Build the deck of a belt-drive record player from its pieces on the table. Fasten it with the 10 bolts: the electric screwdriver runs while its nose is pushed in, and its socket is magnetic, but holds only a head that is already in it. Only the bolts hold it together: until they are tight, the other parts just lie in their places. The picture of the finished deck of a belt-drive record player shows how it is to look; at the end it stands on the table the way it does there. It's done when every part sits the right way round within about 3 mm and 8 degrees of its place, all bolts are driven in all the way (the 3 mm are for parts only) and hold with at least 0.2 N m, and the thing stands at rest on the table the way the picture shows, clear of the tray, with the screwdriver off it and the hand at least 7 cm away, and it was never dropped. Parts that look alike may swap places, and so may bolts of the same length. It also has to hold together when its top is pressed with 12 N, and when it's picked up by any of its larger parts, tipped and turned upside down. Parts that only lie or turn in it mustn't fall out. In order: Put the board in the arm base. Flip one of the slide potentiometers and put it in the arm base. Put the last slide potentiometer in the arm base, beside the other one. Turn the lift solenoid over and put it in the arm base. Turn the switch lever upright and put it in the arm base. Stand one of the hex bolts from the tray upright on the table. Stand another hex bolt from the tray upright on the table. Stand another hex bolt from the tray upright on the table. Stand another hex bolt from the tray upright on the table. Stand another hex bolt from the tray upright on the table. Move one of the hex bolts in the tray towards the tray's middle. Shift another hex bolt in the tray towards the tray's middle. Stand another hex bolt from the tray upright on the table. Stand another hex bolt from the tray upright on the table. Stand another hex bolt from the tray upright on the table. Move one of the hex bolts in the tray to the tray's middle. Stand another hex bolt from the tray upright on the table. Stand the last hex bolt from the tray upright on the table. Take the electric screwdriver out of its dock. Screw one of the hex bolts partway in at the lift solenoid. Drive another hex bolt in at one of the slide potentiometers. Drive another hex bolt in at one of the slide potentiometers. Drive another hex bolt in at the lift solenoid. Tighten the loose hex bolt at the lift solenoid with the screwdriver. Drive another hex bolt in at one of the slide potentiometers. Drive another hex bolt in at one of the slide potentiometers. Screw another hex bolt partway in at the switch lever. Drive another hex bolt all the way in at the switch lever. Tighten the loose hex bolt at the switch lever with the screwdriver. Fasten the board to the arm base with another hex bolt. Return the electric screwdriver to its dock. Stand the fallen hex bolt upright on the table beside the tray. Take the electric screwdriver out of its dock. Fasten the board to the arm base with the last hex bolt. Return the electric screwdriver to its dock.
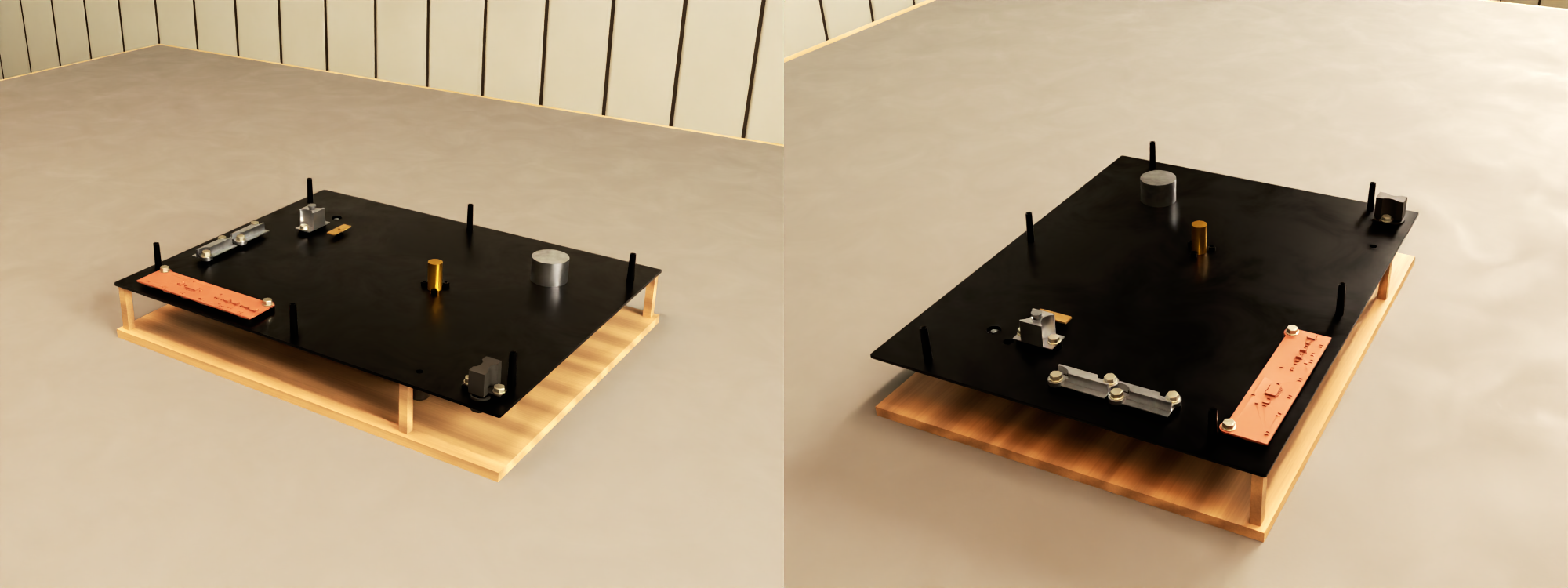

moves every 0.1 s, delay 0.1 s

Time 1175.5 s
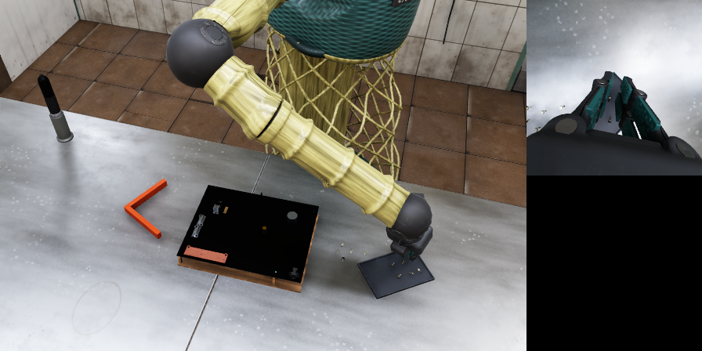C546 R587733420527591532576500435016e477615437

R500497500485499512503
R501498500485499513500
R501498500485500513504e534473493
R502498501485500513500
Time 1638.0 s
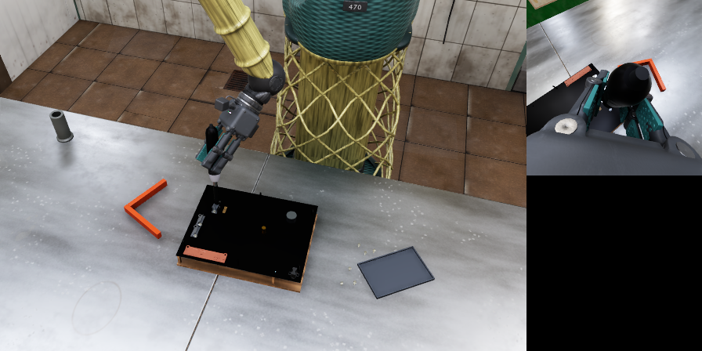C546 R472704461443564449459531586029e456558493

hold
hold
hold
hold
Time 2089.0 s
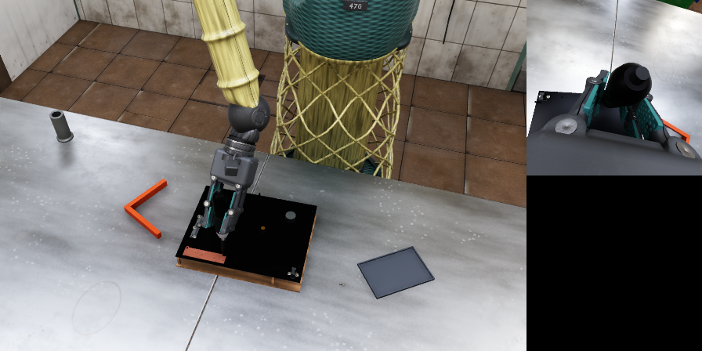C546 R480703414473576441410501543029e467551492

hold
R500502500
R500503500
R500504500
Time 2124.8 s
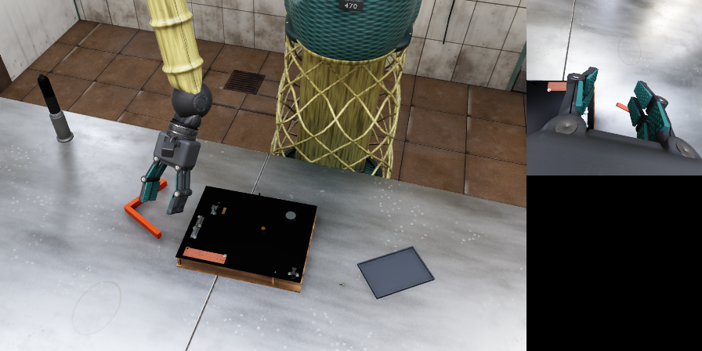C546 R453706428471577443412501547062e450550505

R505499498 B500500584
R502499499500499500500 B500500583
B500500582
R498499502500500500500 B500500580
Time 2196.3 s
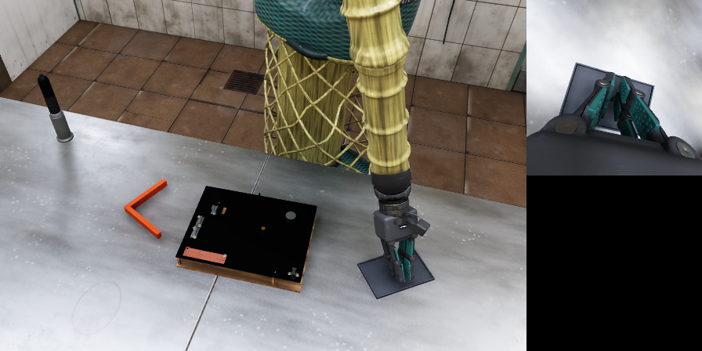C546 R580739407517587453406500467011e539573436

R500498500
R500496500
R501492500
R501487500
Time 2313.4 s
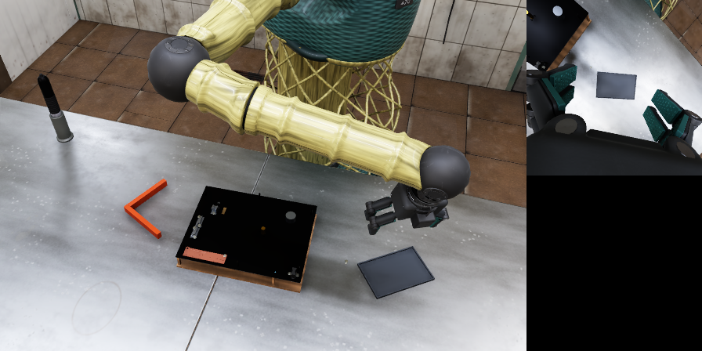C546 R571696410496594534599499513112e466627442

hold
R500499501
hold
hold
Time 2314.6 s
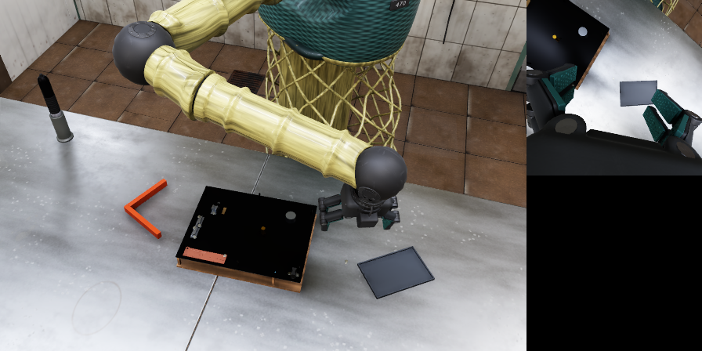C546 R544696411500594535600500500112e448627454

R478499504500503500500 B500500444
R479499505500503500500 B500500438
R481499506500503500500 B500500432
R484499507500503500500 B500500428
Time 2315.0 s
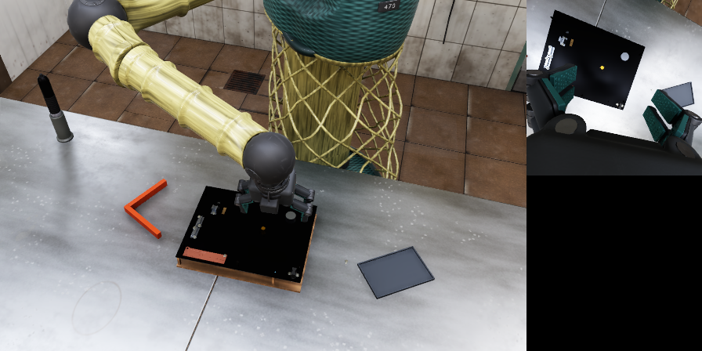C546 R503696421508594534597500477112e420627483

R486499507 B500500424
R488500507500502500500 B500500420
R491500507500502501500 B500500418
R493499506500502501500 B500500417
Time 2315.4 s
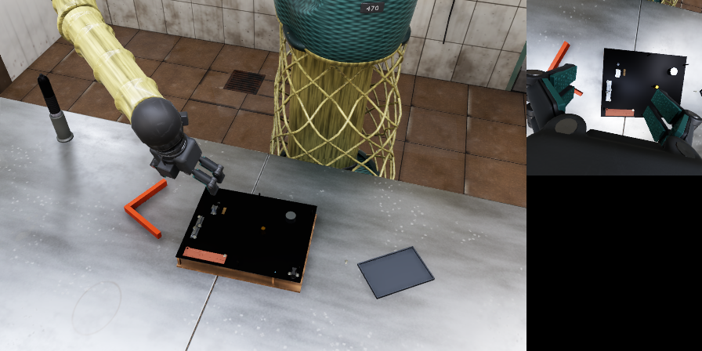C546 R459696445517594530588500453112e395627526

R496499504 B500500416
R498499503 B500500415
R500499502500500500500 B500500416
R502499500 B500500418
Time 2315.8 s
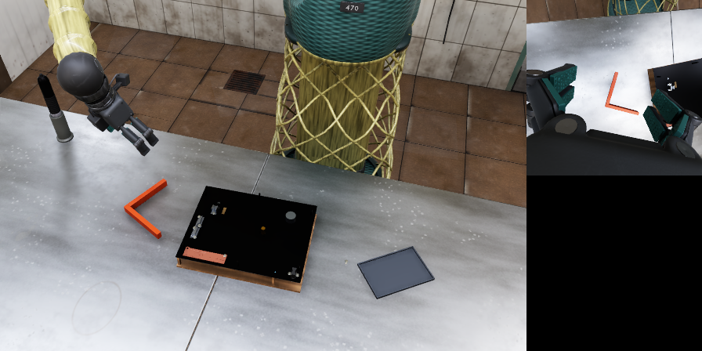C546 R422696479524594525573500431112e382627574

R504500497 B500500421
R505500494500499500500 B500500424
R506499492500498500500 B500500429
R506499490 B500500434
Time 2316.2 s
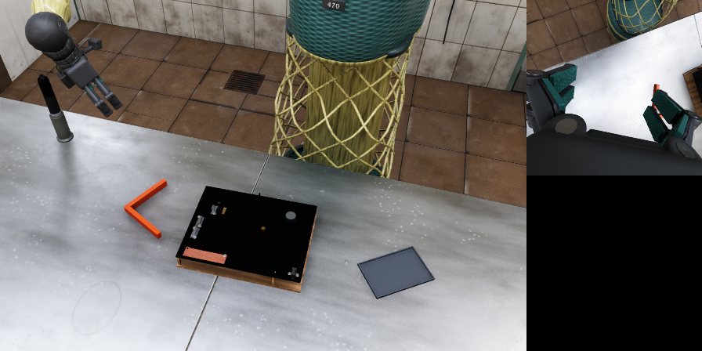C546 R400696514529594519555500417112e381627618

R507499488500498501500 B500500439
R507499486500498500500 B500500444
R507499484500497500500e497503484 B500500451
R507500482500497500500 B500500459
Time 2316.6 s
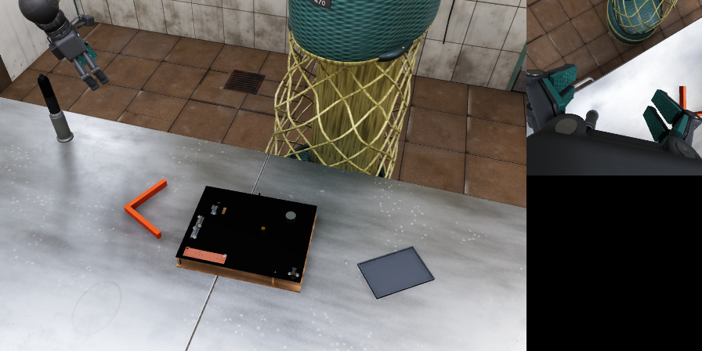C546 R389696540532594514542500409112e387627647

R508500479500497500500 B500500466
R507498478500497501500 B500500474
R508499478500496501500 B500500482
R508499476500496500500 B500500490
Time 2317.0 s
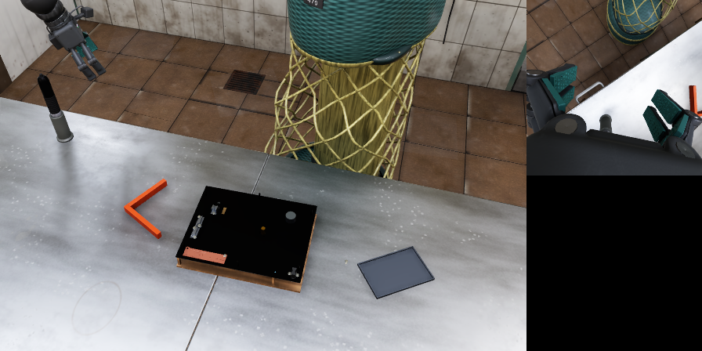C546 R387696548532594513538500408112e390627658

R508500475500496500500
R506500478500497500500e495503479
R505500485500498500500
R504499492
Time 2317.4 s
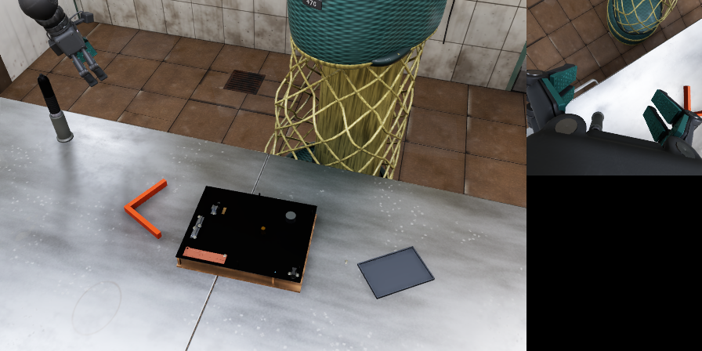C546 R389697541532594514542500409112e389627651

R502498497500499500500
hold
R501500499
hold
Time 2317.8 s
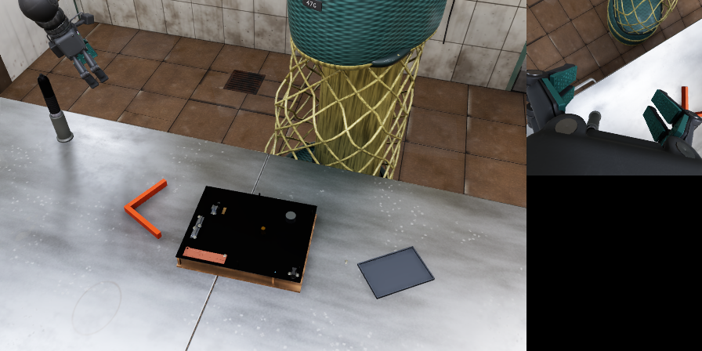C546 R389696539531594515543500410112e388627649

hold
R500500501
R501499500
R501499499
hold
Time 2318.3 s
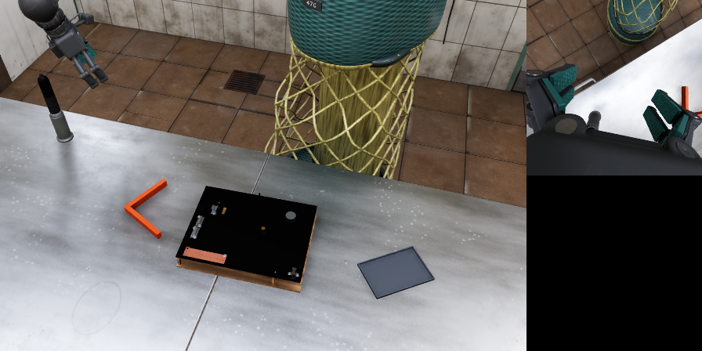C546 R389696539531594515543500410112e388627649

hold
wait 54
R501499500
R500491500500498500500
R499481500499495501496
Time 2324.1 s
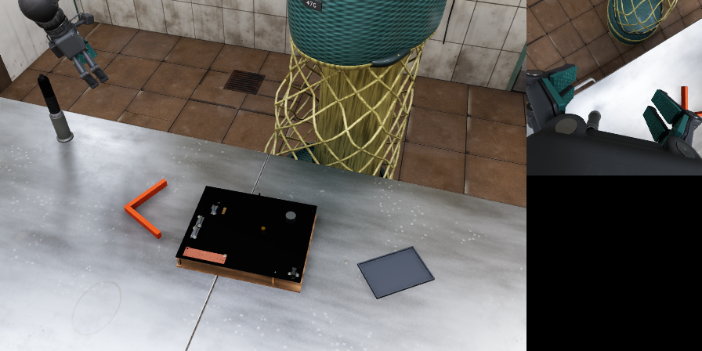C546 R389696539531594515543500410112e388627649

R497476498498490502500
R497477496498485503494
R496482495498482503500
R496487495498481503500
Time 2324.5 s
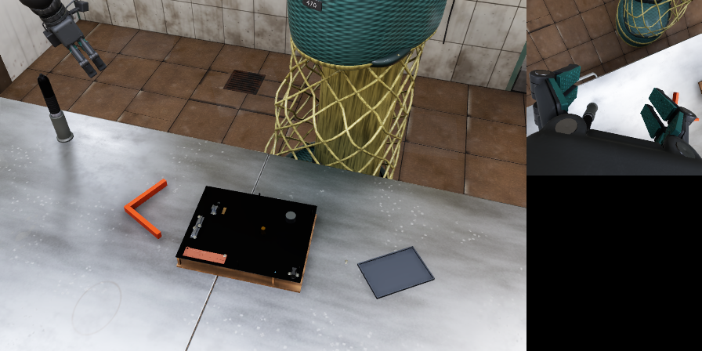C546 R388686538526595517558499419106e388624648

R495491496499481503500
R495492496499481504495
R496494496499481504500e499500494
R496496496499481504500
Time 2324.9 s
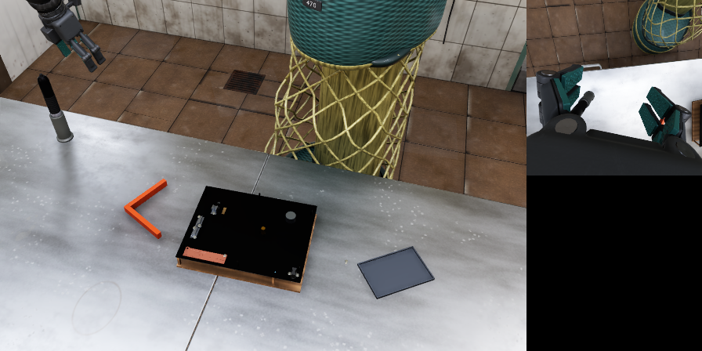C546 R385683537516597521579501439101e387621644

R495497497499481503497
R495497496500481503495
R496499496501482504500
R496500496501482504497
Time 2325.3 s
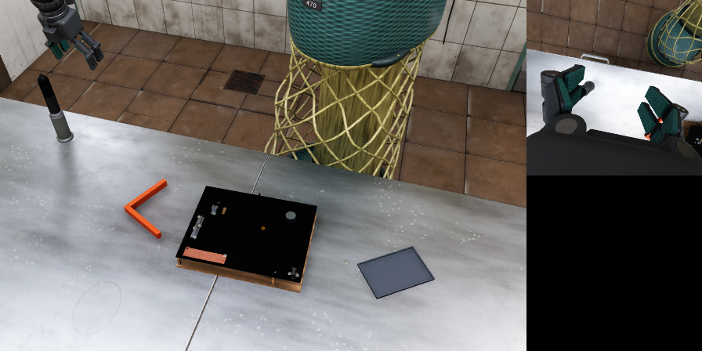C546 R383682535505597523593504463096e387621642

R495500497501481503500
R496500497501481503500
R496500496502481504500
R496501496502481504495e499501495
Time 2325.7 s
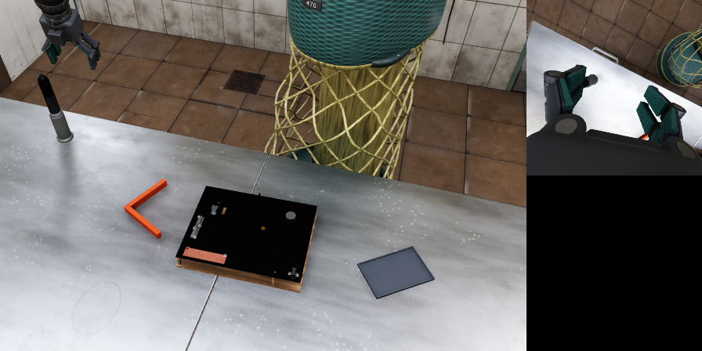C546 R381682534493597524599509491093e387620640

R495502496503481504500
R495504497503482504500
R495505496504482504497
R495504496504482503495
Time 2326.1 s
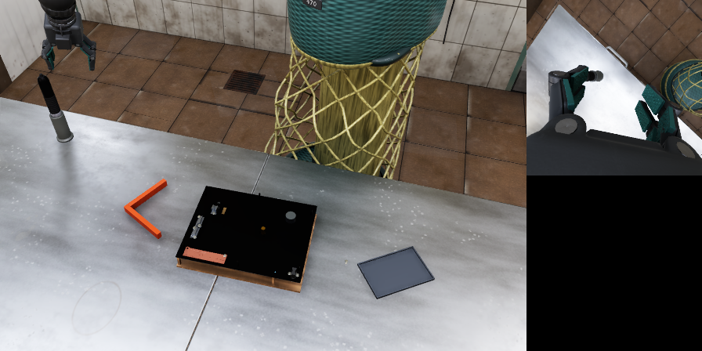C546 R378683533481595525597514519085e386619638

R496504495505482503500
R496505496505482504497
R496507496505482504500
R496507496506482504500e500502495
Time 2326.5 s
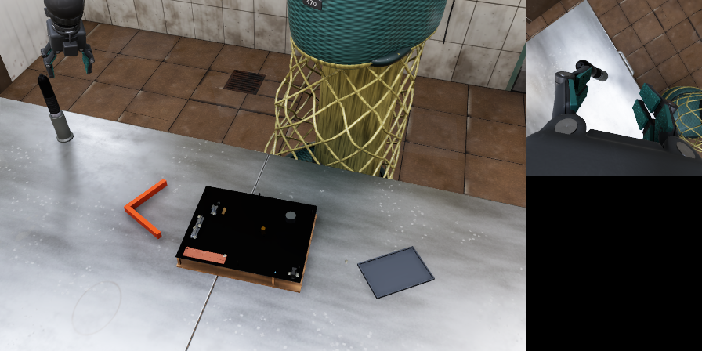C546 R376686531470592525588516545080e386618635

R496508496507482504500
R495509496507482504500
R495509496507483504500
R497511496508483504500
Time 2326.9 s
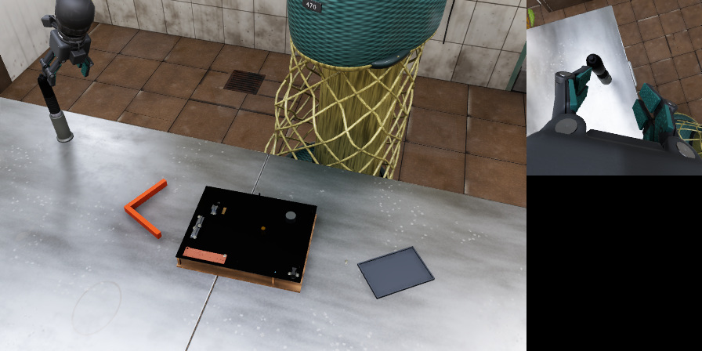C546 R374690529458587525571515569080e386619633

R497513495508483504500
R496515495509484504500
R495518497509484504500e499506492
R496520498509485503500
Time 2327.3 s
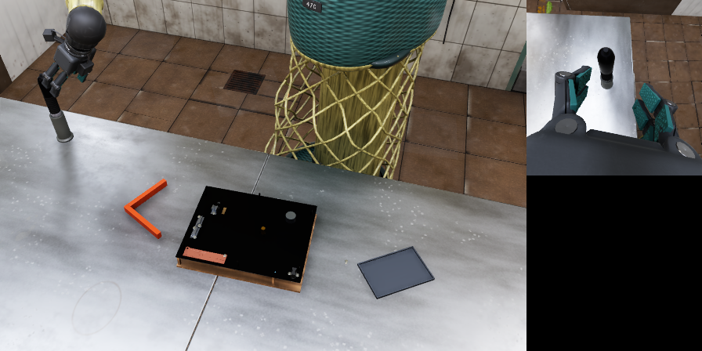C546 R372696527447581524551508585080e386619629

R497522498507488503500
R497521498505491503500
R499518499504495501500
R500514499502498500500
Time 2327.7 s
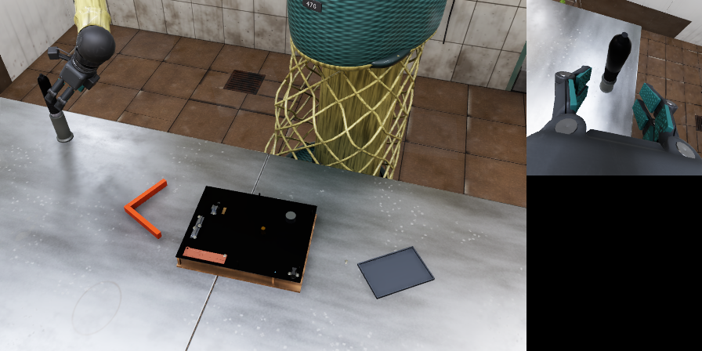C546 R370705527440577523536501593080e386621626

R500509499
hold
hold
hold
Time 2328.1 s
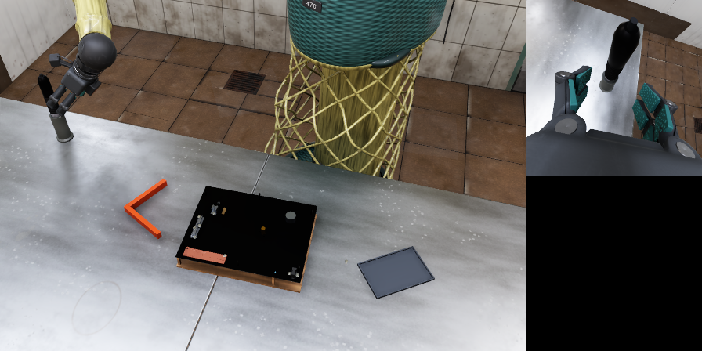C546 R370708526440577523536500593080e385622624

hold
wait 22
R499500500500499500494
R494503500
R489506500500500501488
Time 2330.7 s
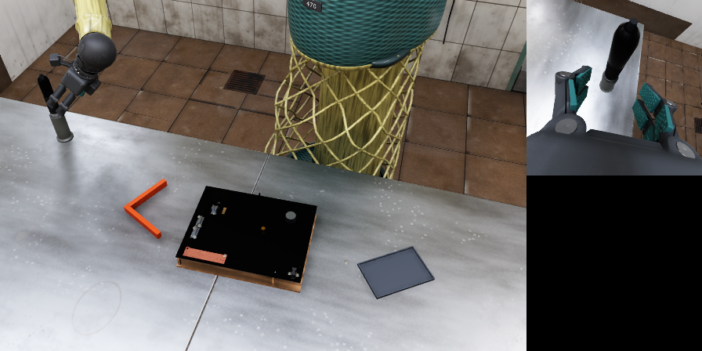C546 R369708526440577523535500594074e385622625

R484508501
R482508502500500500500
R482507505e500506507
R483505506
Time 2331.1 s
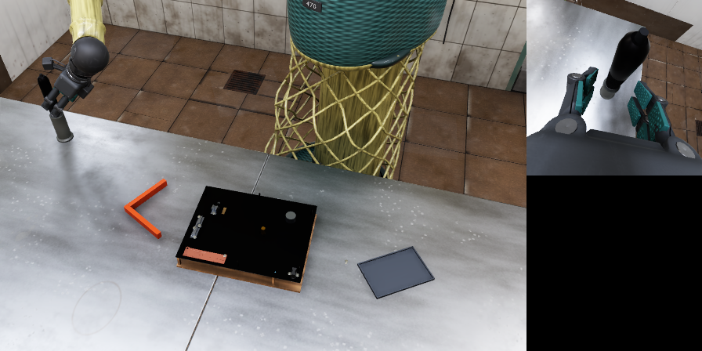C546 R363711527440576523535500594062e385623625

R487503505
R490501504
R493501503
R495500502
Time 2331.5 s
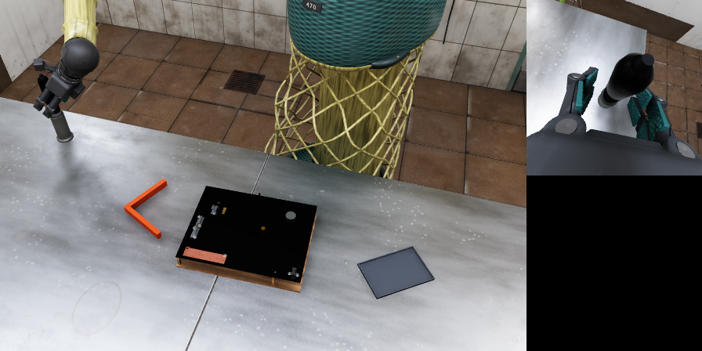C546 R357713529440577523535500594062e385625628

hold
hold
R501500499500500500460
R501499500500500500460
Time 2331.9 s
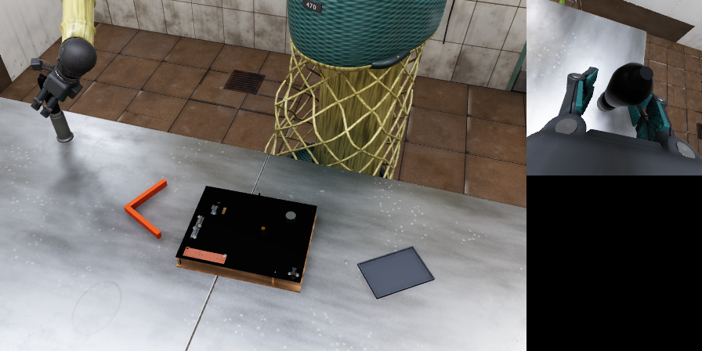C546 R355713530440577523535500594062e385625628

R501499500500500500460
R501499500500500500460
R501500500500500500490
R501500500500500500490
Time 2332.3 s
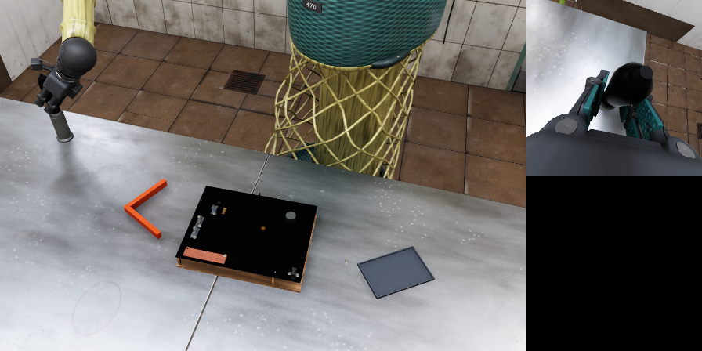C546 R356713530440577522535500594029e385625628

R501500500500500500490
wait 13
R501498500
R501494499
R501487499
R502479499
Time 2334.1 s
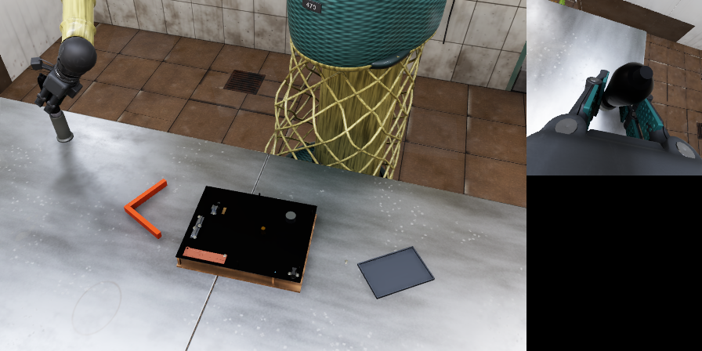C546 R356712529440577522535500594029e385624628

R502474499
R501471500
R499468500
R500465501e501490507
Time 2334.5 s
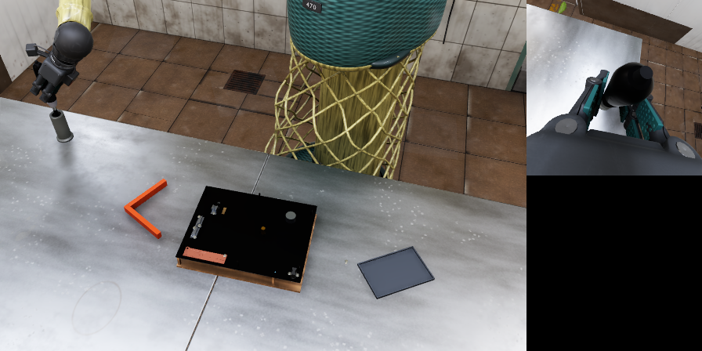C546 R356701529440577522535500594029e386620630

R501465500
R501471499
R501477498
R501481498
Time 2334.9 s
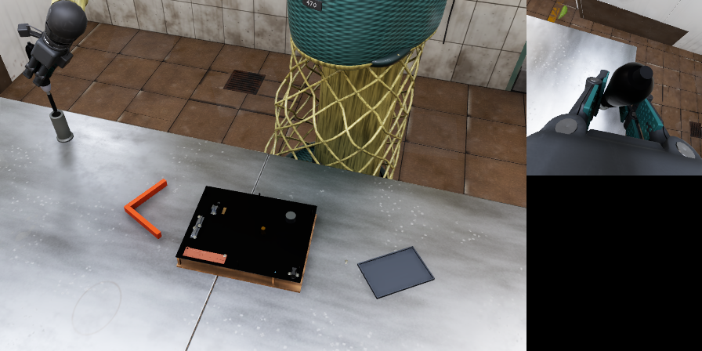C546 R356688529440577522535500594029e386616633

R501486500
R501490500
R500493500
hold
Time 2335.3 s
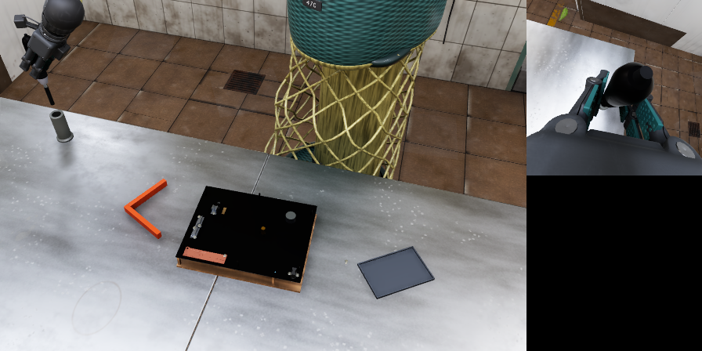C546 R356683529440577522535500594029e387613634

hold
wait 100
R502498498 B500500503
R504498491500499500500 B500500513
R509499478500497500500 B500500527
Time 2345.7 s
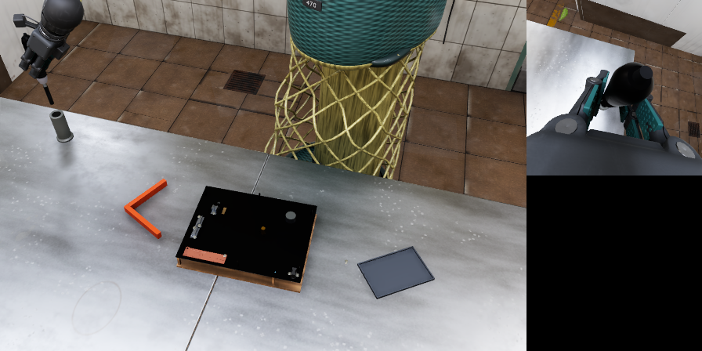C546 R356683529440577522535500594029e387613633

R515499464501495501500 B500500541
R520499457501494501500 B500500553
R522497459500495501500e503499465 B500500562
R522497466500495500500 B500500569
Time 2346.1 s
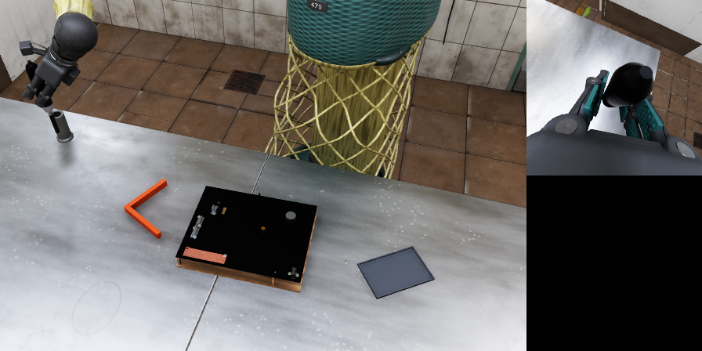C546 R371683493437577512518500598029e385611601

R519498475500496500500 B500500574
R514499483499497500500 B500500575
R509500491 B500500573
R503498499 B500500568
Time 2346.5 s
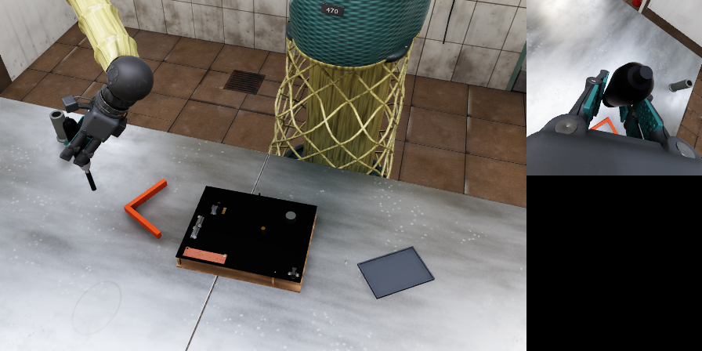C546 R407683443436577494491500600029e393610551

R495498507500500500500 B500500560
R485498514500502500500 B500500550
R476499520500504500500 B500500538
R469499524500505500500e482505527 B500500524
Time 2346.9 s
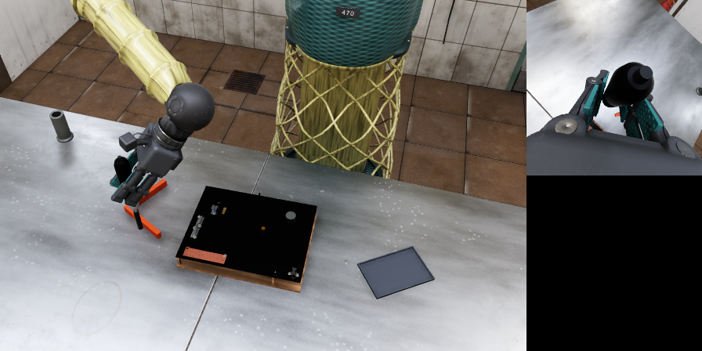C546 R436683418438576483474500597029e403610523

R464499528500506500500
R463499529500506500500
R470499524500505500500
R483498515500503500500
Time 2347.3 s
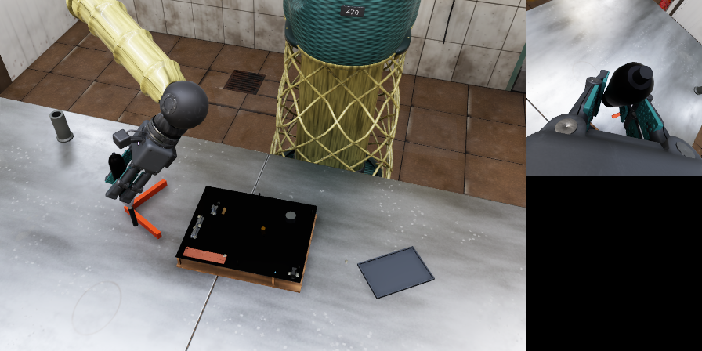C546 R429683424437576486478500597029e398612528

R494498507
hold
R501498500
R501498500
